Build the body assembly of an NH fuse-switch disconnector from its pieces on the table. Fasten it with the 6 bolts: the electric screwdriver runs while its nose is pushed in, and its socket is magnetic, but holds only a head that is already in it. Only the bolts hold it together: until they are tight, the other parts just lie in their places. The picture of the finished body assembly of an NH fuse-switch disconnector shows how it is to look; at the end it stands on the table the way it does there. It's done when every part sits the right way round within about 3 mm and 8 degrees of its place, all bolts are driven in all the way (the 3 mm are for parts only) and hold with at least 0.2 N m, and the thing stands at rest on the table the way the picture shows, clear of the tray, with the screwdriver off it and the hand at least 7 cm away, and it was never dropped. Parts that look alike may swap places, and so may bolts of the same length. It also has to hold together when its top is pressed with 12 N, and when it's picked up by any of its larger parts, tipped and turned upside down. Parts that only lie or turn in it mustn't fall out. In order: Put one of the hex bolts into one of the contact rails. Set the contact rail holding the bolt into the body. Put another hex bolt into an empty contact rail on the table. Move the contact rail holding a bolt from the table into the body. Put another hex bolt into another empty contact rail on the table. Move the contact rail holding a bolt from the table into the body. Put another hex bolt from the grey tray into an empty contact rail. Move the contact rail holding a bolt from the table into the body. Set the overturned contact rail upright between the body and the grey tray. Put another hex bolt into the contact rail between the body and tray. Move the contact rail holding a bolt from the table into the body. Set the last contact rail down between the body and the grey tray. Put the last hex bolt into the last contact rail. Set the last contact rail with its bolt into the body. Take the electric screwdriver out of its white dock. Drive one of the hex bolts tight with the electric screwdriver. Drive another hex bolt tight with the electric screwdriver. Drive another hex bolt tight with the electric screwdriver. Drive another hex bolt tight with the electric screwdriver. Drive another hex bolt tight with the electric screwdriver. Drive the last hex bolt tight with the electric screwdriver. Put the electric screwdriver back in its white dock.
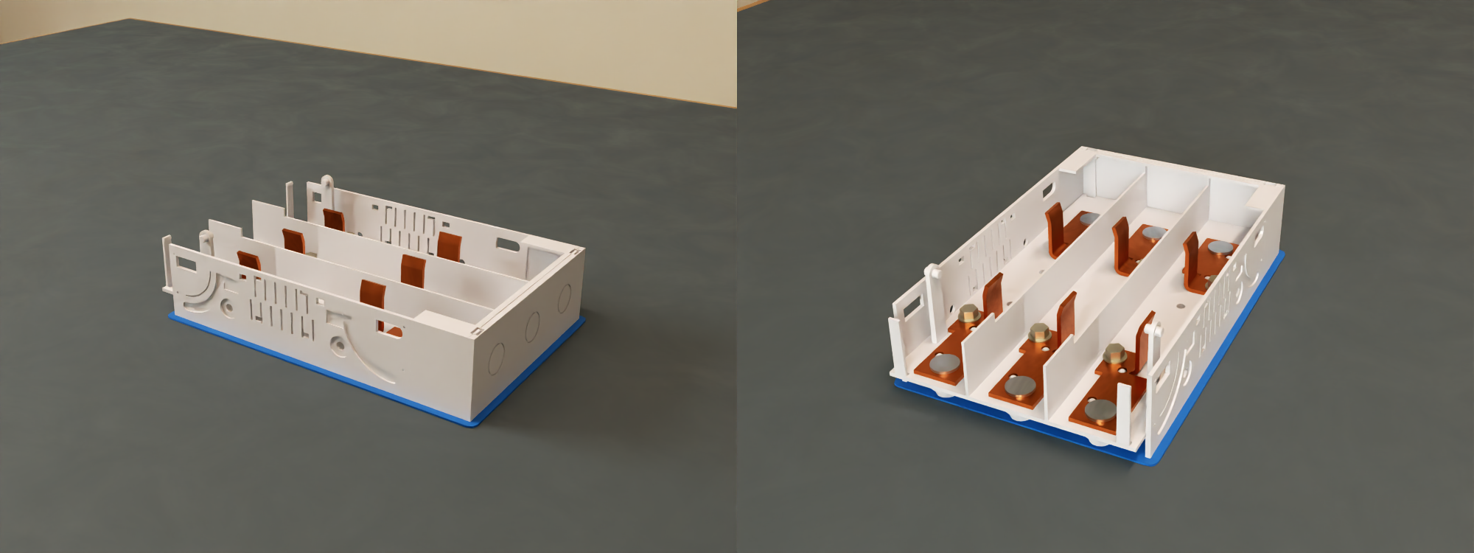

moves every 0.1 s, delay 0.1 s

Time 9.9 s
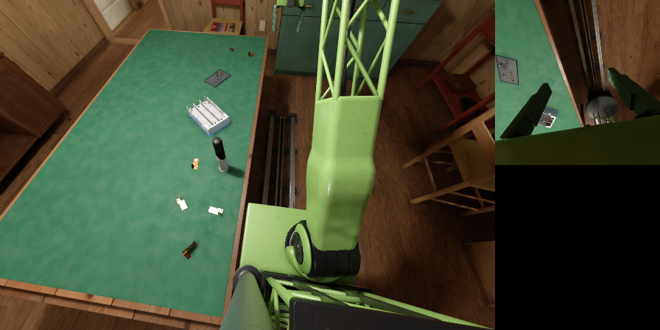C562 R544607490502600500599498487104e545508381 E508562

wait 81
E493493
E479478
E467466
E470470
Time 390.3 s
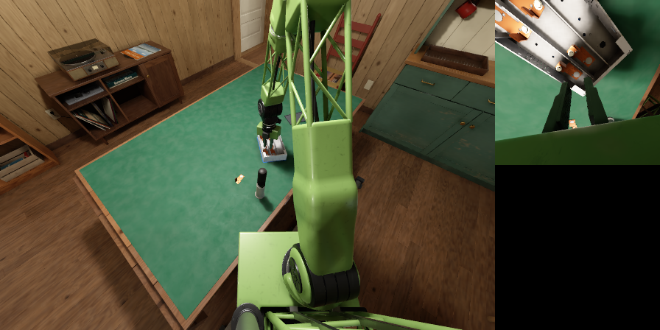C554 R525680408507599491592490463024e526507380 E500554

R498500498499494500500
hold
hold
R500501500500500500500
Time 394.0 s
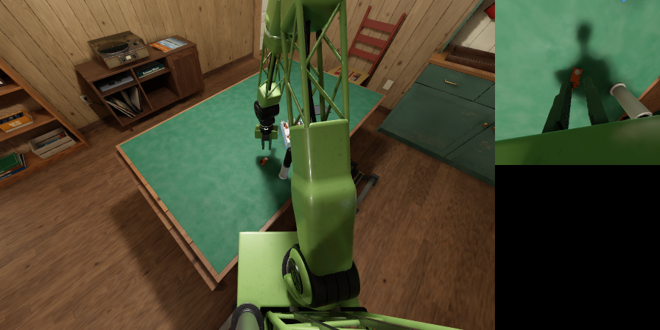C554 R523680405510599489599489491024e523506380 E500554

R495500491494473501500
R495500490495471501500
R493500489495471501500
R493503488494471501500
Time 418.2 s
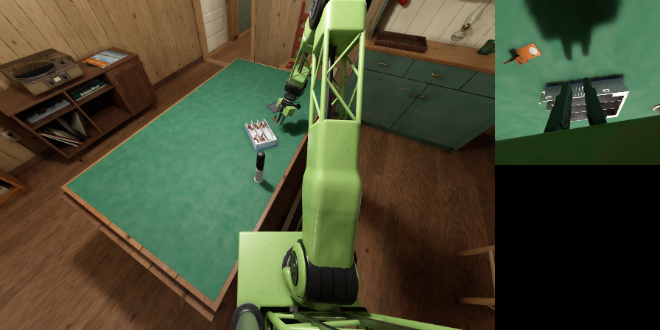C554 R545682460477597490544501410021e555527400 E500554

hold
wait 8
R500500502500501501500
R501500506501504503500
R503500513502509506500
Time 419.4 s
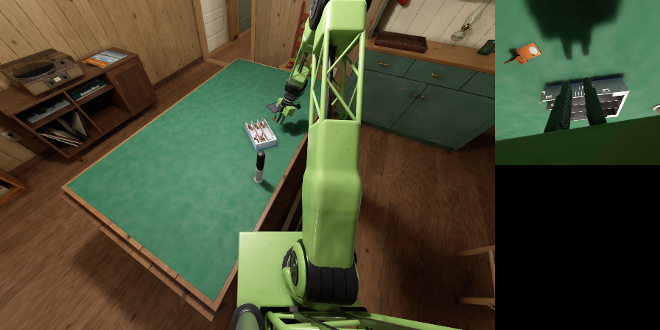C554 R545682461476597491542502409021e556527400 E500554

R503498522503514509500
R504498530504520512500
R505499536505524515500
R507499539506526516500
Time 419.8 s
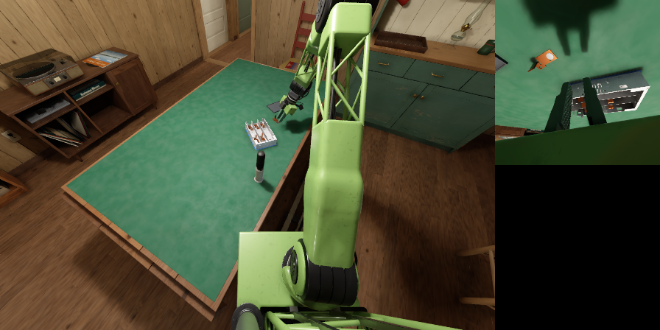C554 R546682472461592504517511402021e564531402 E500554

R507498539506527515500
R508497539506527513500
R510498539506527513500
R511498538506527513500
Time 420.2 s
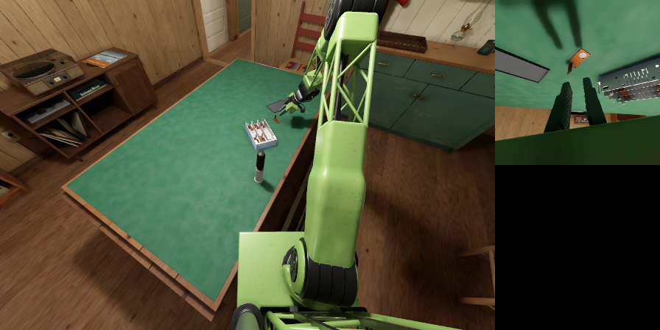C554 R549681489449581530474518405021e571537405 E500554

R511499538506527511500
R511501538505527510500
R512504536504527510500
R514505535504527510500
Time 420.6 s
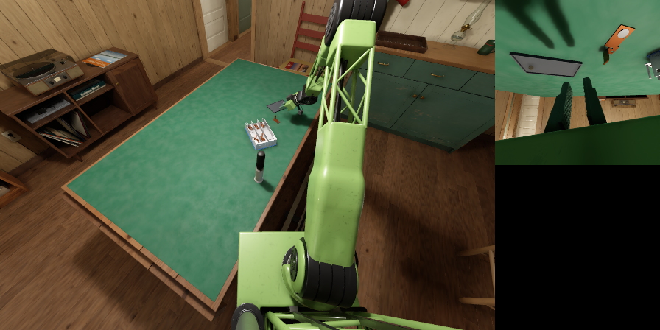C554 R553681506454569556436517425021e571542408 E500554

R514508534504526509500
R515511532503526508500
R514512531502526508500
R512512529502524508500
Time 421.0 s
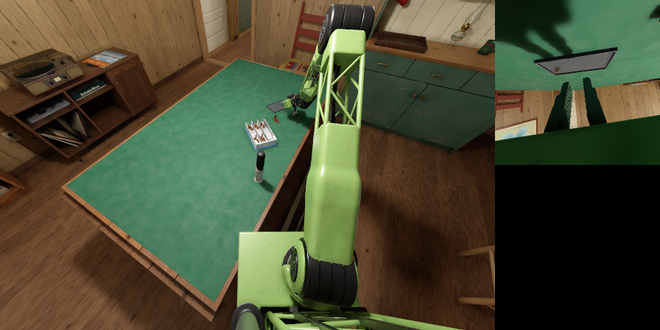C554 R560684521470561574410509457021e568550414 E500554

R510512524501520506500
R507508516501515504500
R503504509501509502500
R501501504
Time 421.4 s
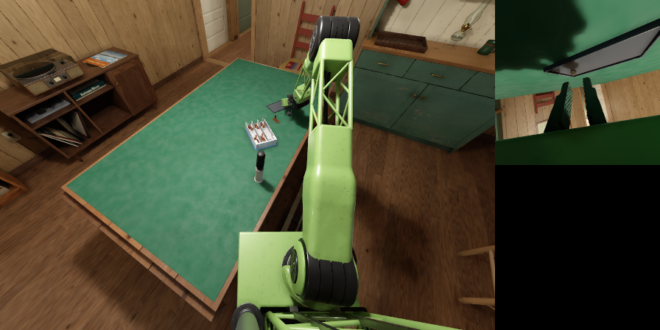C554 R563689530485558580402501482021e565556417 E500554

hold
R500500500500500500500
hold
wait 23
R500500501500500500497
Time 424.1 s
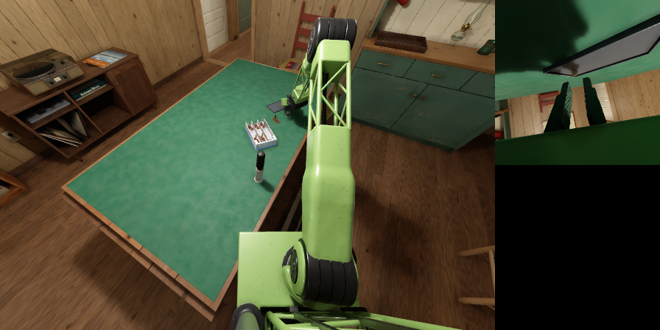C554 R563689531487558581401501483021e564556417 E500554

R500502505
R500504510
R499505513
R499505514
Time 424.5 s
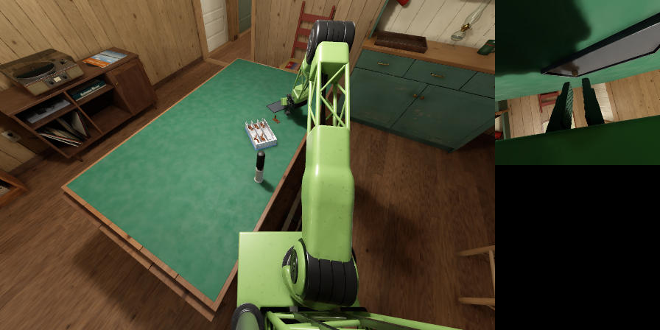C554 R563690535487558581401500483018e564559419 E500554

R499507509
R499509503
R500508500
R500505500
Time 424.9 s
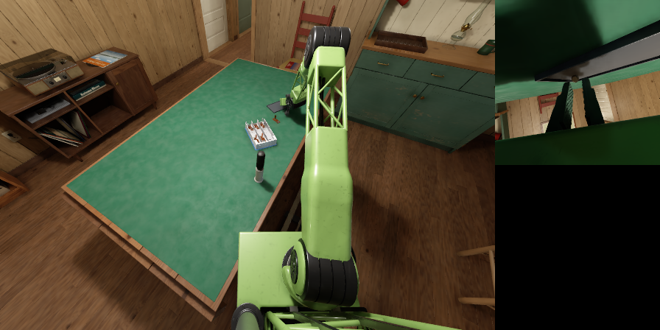C554 R563693537487558581401501483018e564563420 E500554

R500502500
hold
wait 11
R500500500500500500482
hold
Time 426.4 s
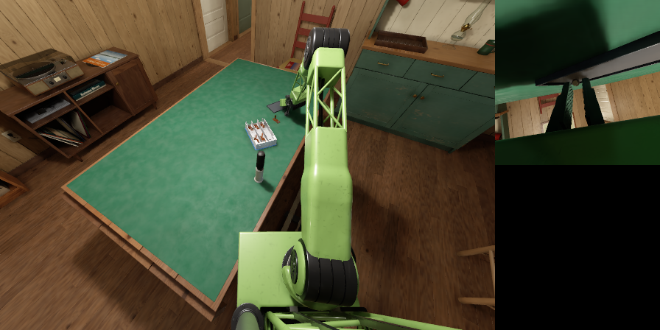C554 R563694537487558581401501483017e564563421 E500554

hold
hold
hold
hold
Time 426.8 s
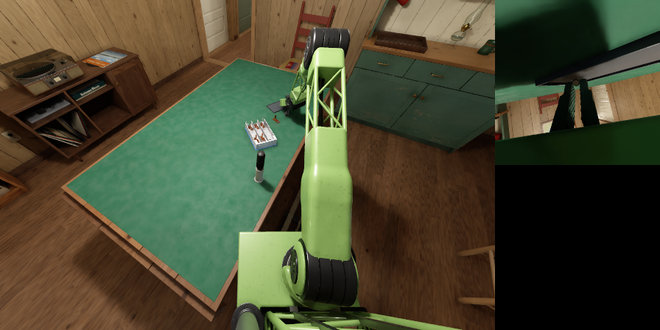C554 R563694537487558581401501483010e564563421 E500554

hold
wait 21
R501495500
R501489499
R500480499
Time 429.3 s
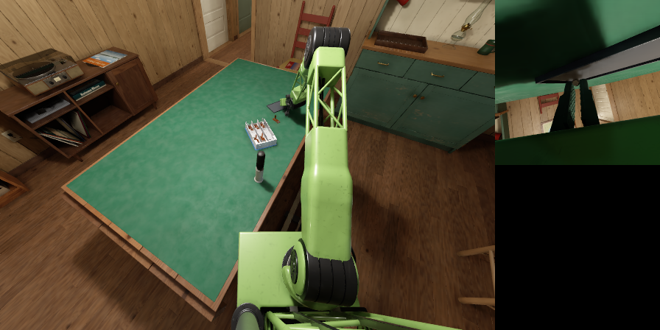C554 R563691537487557581401501483010e564561420 E500554

R500474499
R500477499
R499488500
R497497498499496500500
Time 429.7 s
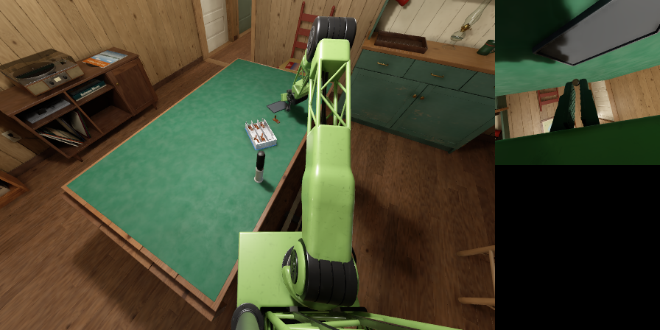C554 R563683537487558581401501483010e564555417 E500554

R494498494498491499500
R492499491497487497500
R489502489496485497500
R489503487496483497500
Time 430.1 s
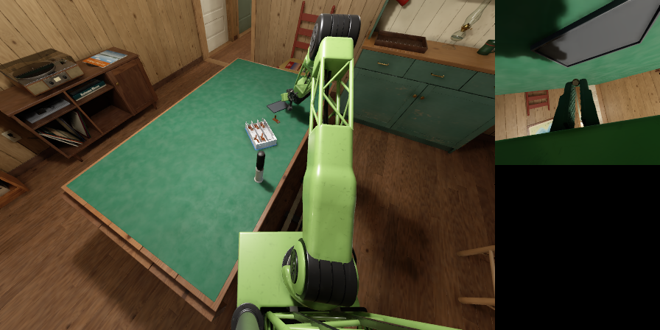C554 R560683533475562575406503466010e566553415 E500554

R490502486495483496500
R490502485495483495500
R490501485495483495500
R491502485494483494500
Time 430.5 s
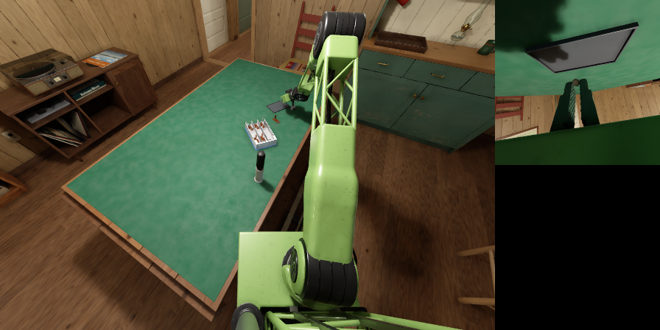C554 R555684526462569562418507443010e568551414 E500554

R492502485493483493500
R491502484493482492500
R491503482493481491500
R490502481492481490500
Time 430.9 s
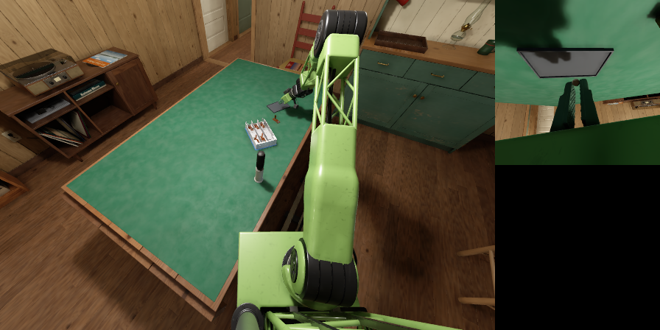C554 R551685519457579543438509422010e568550414 E500554

R490502479492480488500
R490502479493480486500
R491502479493480485500
R492503479494480484500
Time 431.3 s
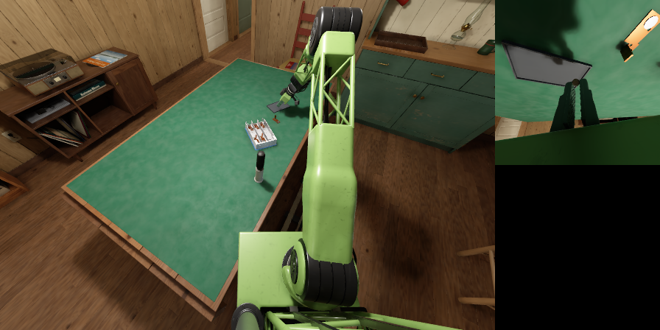C554 R548686509465591522466509406010e561548413 E500554

R492503480495481483500
R492501481496481482500
R493501481497481482500
R494500482498482482500
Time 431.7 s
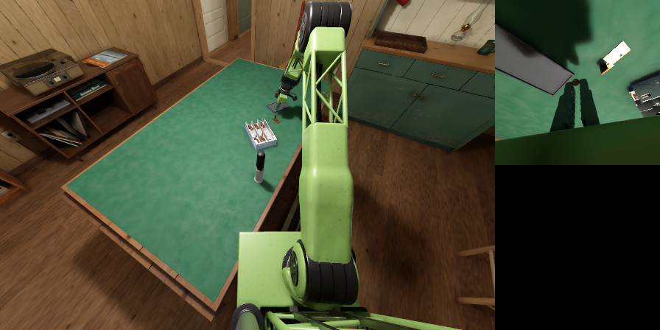C554 R545686501486599509497508400010e551545412 E500554

R494501483500482481500
R493501484501482481500
R492501484502482482500
R493501486504482483500
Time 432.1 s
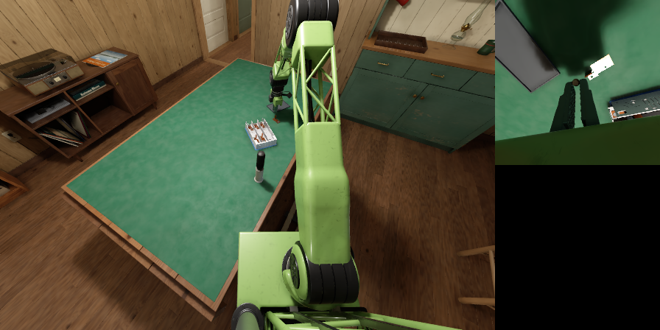C554 R543687494511599510526506404010e539540409 E500554

R494499487505483485500
R494500488504485487500
R495503491503489490500
R495506495503492493500
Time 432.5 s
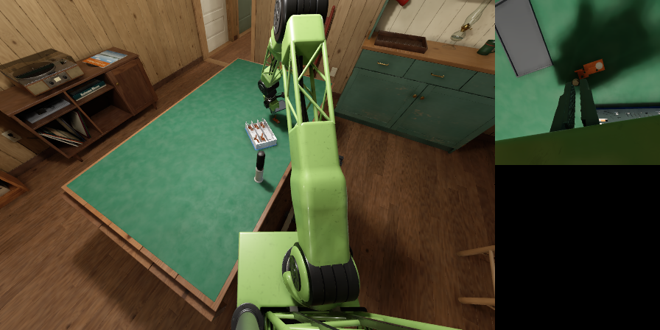C554 R541687489527594520548505412010e531536406 E500554

R498507498
R500507499501499499500
R500505500
hold
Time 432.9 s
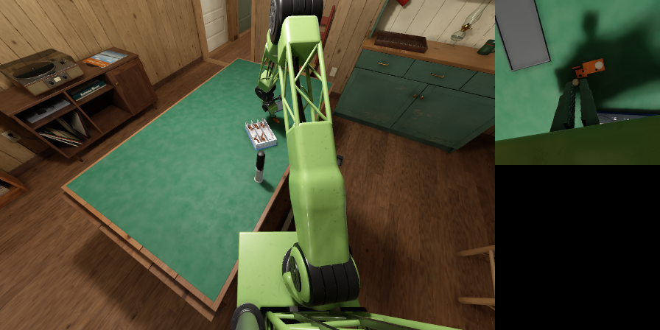C554 R540690489529593523551505414010e529538407 E500554

hold
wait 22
R501502500
R502507499
R503511499
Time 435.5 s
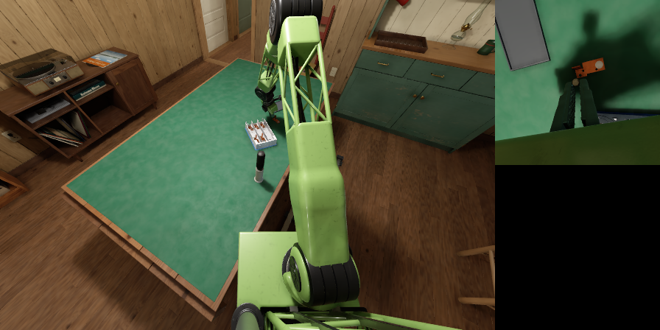C554 R540691489529593523551505414010e529538408 E500554

R503513500
R503512501
hold
R500501501
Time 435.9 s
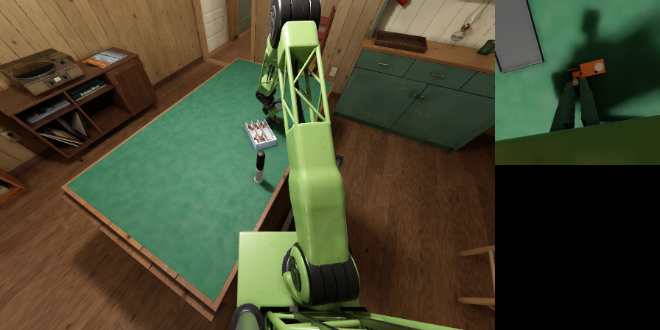C554 R541696488529593523551505414010e530542410 E500554

hold
hold
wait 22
R501501500
R501503499
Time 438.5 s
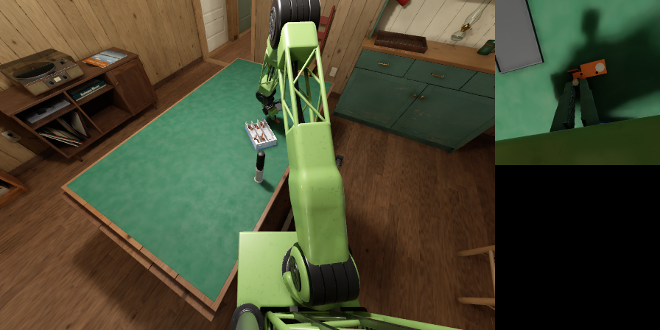C554 R541696489529593523551505414010e530542410 E500554

R501504499
R501503500
R501502500
R501502500
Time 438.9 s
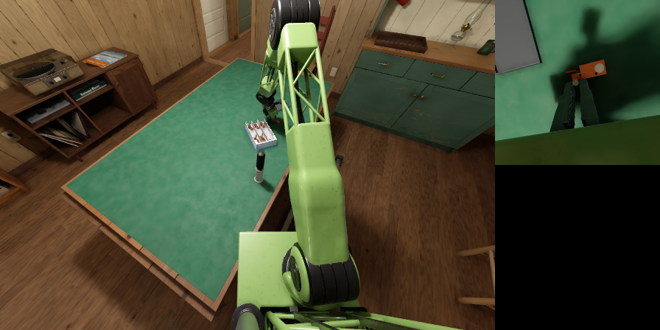C554 R542697489529593523551505414010e530542410 E500554

R501502501
R502502501
hold
hold
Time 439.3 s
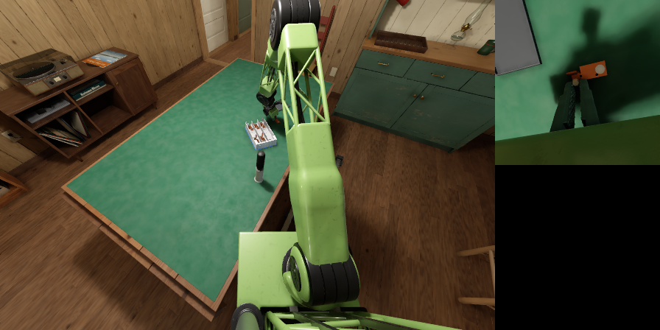C554 R542698489529593523551505414010e531543410 E500554

R500501500
R499501499
hold
hold
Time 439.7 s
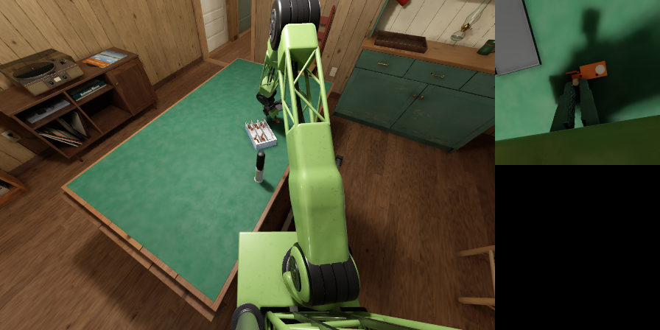C554 R542698489529593523551505414010e530543410 E500554

hold
hold
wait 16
R500501500499500500514
R500501500499500500506
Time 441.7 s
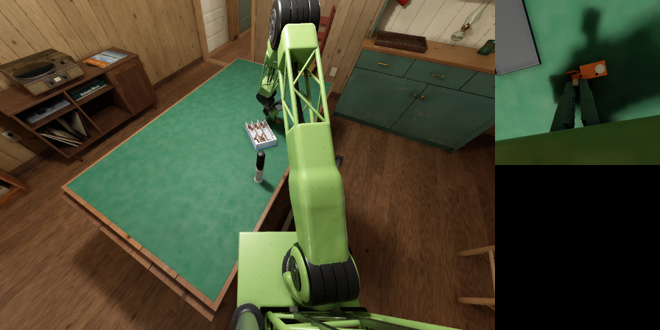C554 R542698489529593523551505414011e530543411 E500554

hold
hold
R500499500500500500506
R500498500
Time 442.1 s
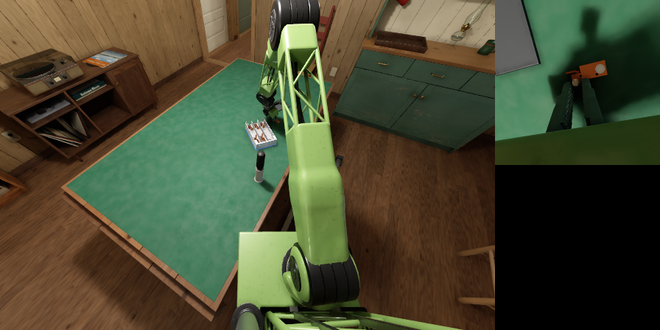C554 R542698489529593522551505414017e530543411 E500554

R500498501499500502500
R501498501496500505500
R503498501493500508500
R503499501492501510500
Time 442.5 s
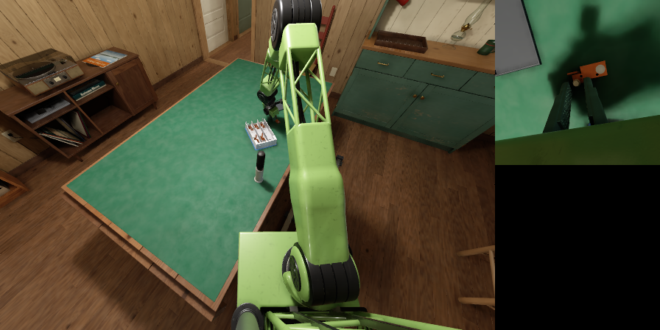C554 R543697489524595518551504414022e534543411 E500554

R503500501491501510500
R504500501491500511500
R503499501490500512500
R503498501491500511500
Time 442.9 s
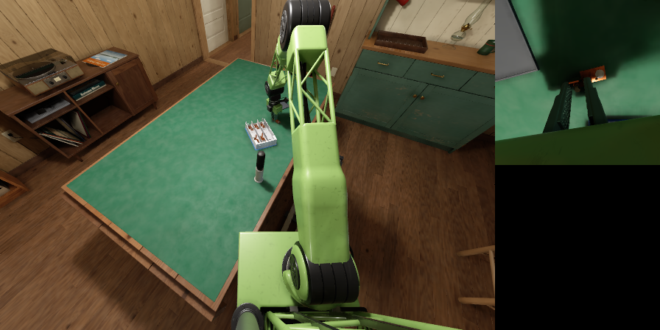C554 R544696489509599505550500413022e542546413 E500554

hold
R500500500499500502500
hold
R501500500
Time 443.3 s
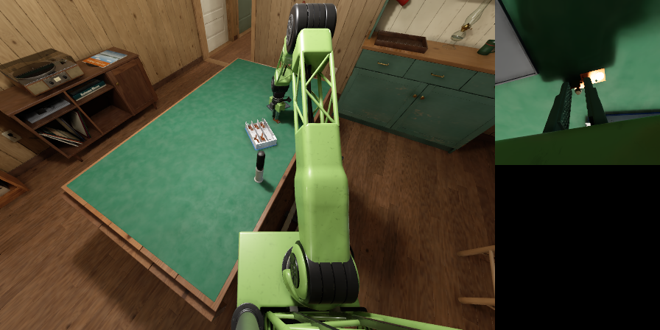C554 R545696489501600499550498413022e544547414 E500554

hold
hold
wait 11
R500500500500500500478
hold
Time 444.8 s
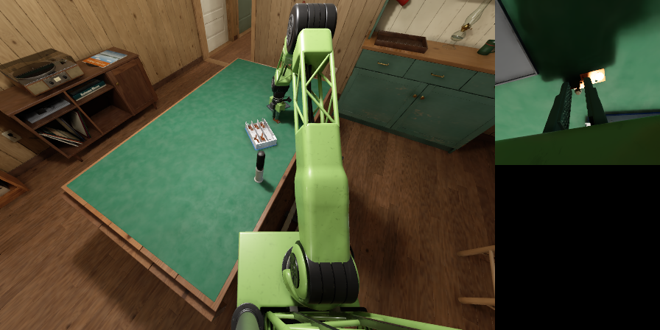C554 R545696489501600499550498413020e544547414 E500554

hold
hold
hold
hold
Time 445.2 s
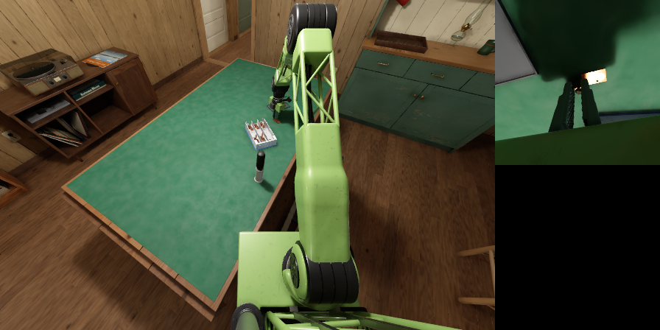C554 R545696489501600499550498413013e544547414 E500554

hold
hold
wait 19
R500499500
R500497500
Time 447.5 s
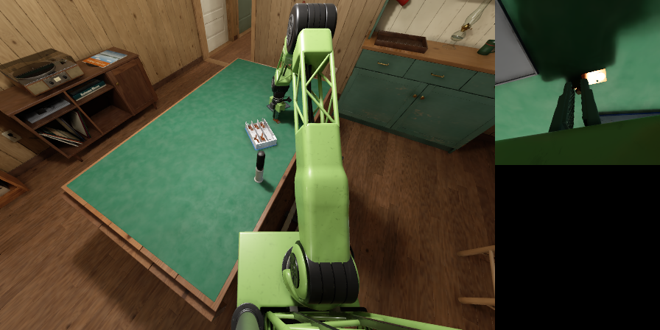C554 R545696489501600499550498413013e544547414 E500554

R500493501
R501488501
R500485500
R499487500
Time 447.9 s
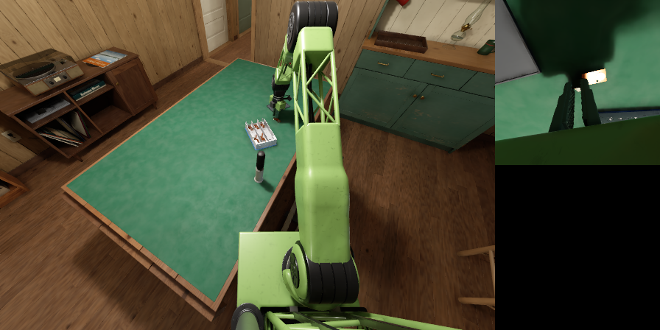C554 R545692490501600499550498413013e545544412 E500554

R500487497500502500500
R504480489500508500500
R506472483500512500500
R506469483501512500500
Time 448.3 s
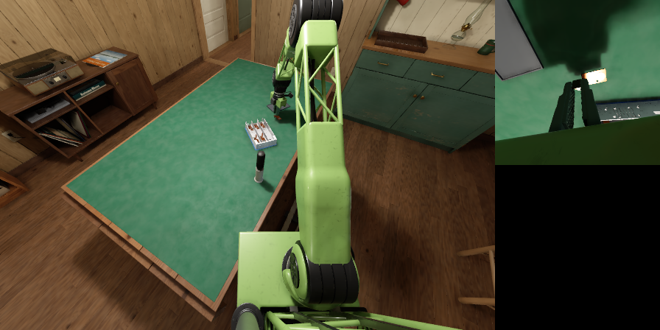C554 R546684486501600499543499410013e545536407 E500554

R505472487500509500500
R503479493500505500500
R500488499
hold
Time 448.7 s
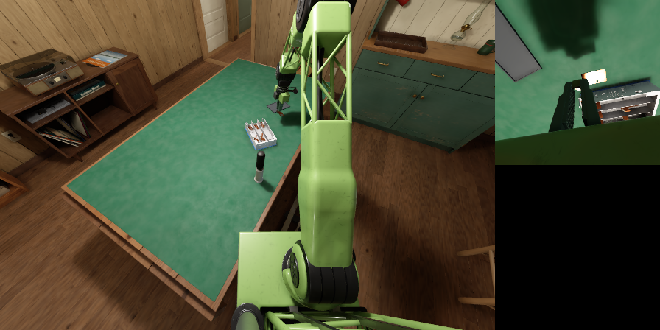C554 R547673482501600500532500405013e546528401 E500554

hold
R500500500
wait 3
B499500500
B492505500
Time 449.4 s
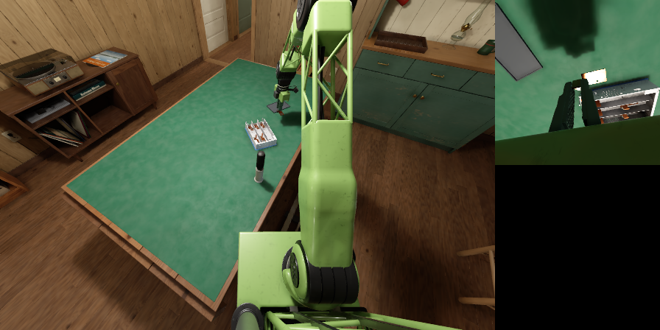C554 R547673482501600500532500405013e546528401 E500554

B479512500
B466519500
B458525500
B453527500
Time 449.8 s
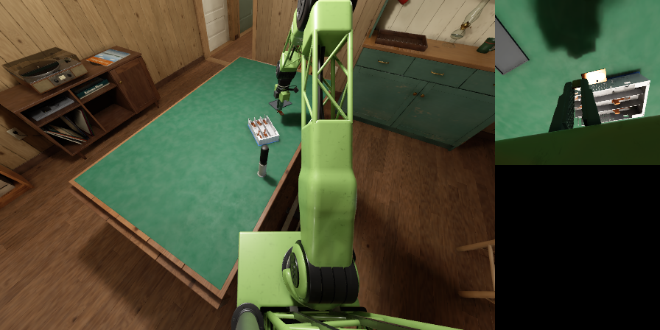C554 R547673482501600500532500405013e546528401 E500554

B454526500
B460523499
B469518500
B481511500
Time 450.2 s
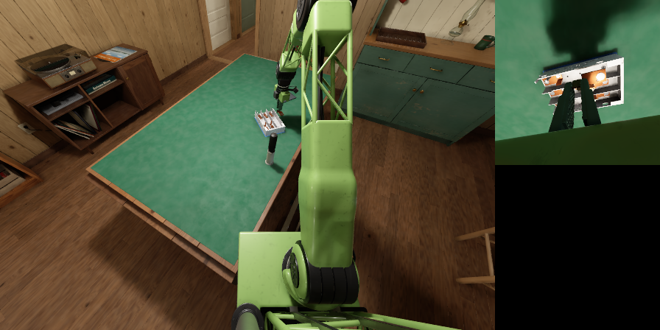C554 R547673482501600500532500405013e546528401 E500554

hold
R501501501
hold
hold
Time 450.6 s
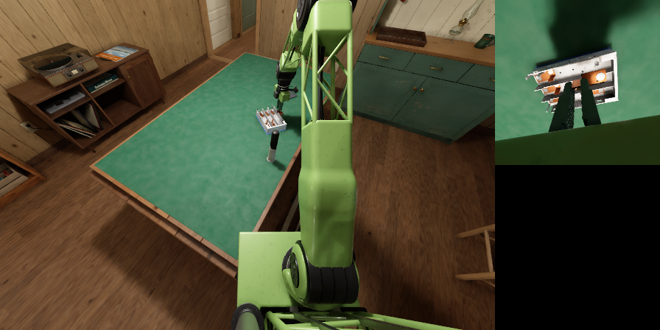C554 R547673482501600500532500405013e546528401 E500554

hold
hold
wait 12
R499502499
R498506499
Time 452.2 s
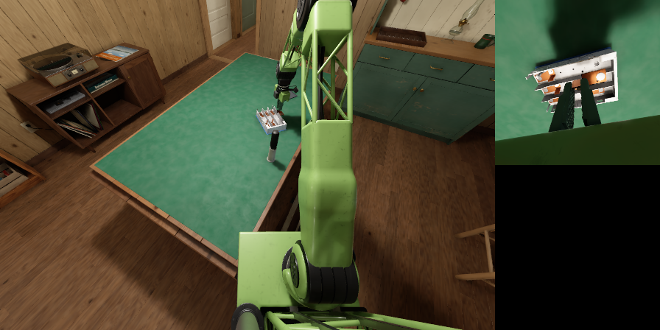C554 R547673482501600500532500405013e546528401 E500554

R499509499
R500511499
R501509499
R500505500
